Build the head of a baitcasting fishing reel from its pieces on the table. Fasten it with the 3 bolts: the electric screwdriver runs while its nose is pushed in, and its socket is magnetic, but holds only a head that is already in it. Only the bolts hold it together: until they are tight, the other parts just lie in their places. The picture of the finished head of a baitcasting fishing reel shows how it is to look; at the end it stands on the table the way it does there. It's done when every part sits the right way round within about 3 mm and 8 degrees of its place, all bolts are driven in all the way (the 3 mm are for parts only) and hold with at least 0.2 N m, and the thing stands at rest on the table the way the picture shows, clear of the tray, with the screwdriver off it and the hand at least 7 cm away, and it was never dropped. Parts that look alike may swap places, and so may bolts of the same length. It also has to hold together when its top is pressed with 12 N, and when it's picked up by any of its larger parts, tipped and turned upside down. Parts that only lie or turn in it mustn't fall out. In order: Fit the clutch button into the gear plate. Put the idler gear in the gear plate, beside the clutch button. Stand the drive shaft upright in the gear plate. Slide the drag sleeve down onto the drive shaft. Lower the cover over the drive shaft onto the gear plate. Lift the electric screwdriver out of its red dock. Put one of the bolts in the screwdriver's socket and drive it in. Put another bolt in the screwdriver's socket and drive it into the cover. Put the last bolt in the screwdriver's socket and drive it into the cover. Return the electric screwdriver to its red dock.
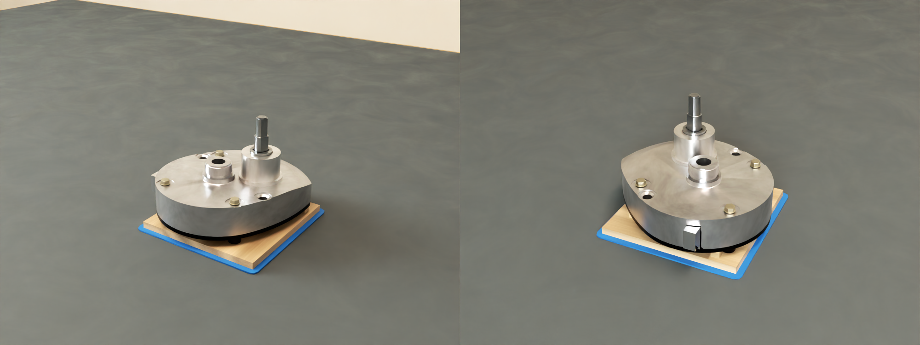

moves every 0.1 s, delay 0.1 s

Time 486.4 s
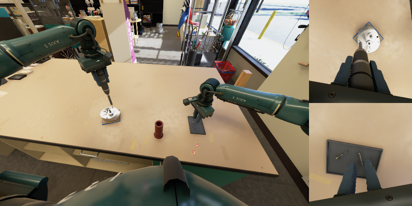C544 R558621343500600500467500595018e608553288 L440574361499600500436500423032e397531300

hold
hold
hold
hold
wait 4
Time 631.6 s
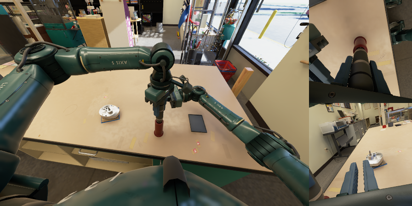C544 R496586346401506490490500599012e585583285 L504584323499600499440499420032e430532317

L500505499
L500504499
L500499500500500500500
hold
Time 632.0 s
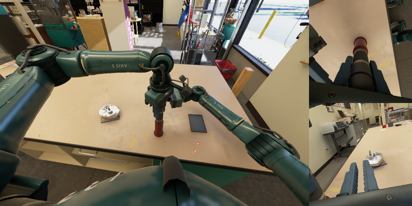C544 R496586346401506490490500599012e585583285 L504587323500600500440500420032e430534317

hold
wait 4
L500500499500500500520
hold
hold
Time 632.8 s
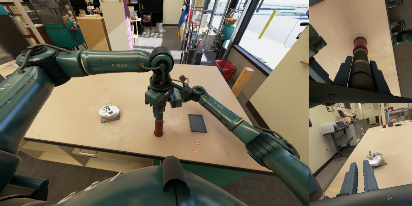C544 R496586346401506490490500599012e585583285 L504586323500600499440499420037e430533317

hold
hold
L499497500
L499494500
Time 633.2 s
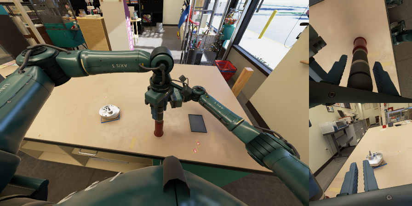C544 R496586346401506490490500599012e585583285 L504586323500600499440499420052e430533317

L500488500
L500483500
L500476500
L500471500
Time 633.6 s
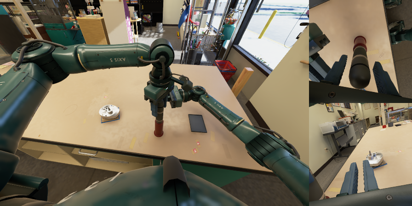C544 R496586346401506490490500599012e585583285 L504580323500600499440499420052e430531317

L500468500
L500467501
L500471500
L500477500
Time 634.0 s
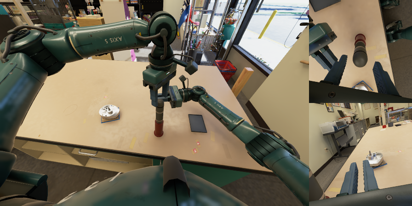C544 R496586346401506490490500599012e585583285 L504566323500600499440499420052e430525316

L500484500
L500490499
L500495499
L500498500
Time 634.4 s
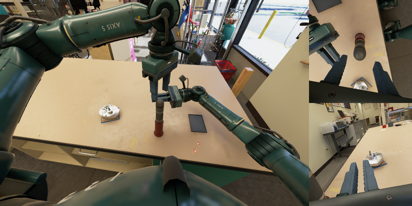C544 R496586346401506490490500599012e585583285 L504560323500600499440499420052e431521315

hold
hold
hold
hold
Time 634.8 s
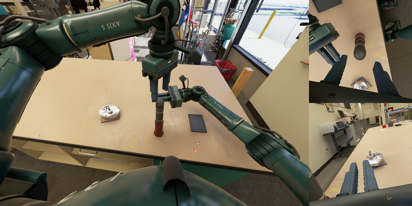C544 R496586346401506490490500599012e585583285 L504560323500600499440499420052e431521315

hold
hold
hold
hold
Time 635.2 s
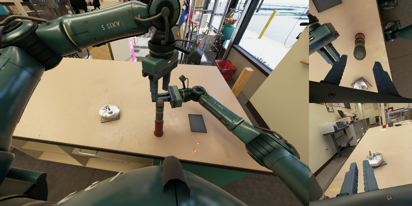C544 R496586346401506490490500599012e585583285 L504560323500600499440499420052e431521315

done
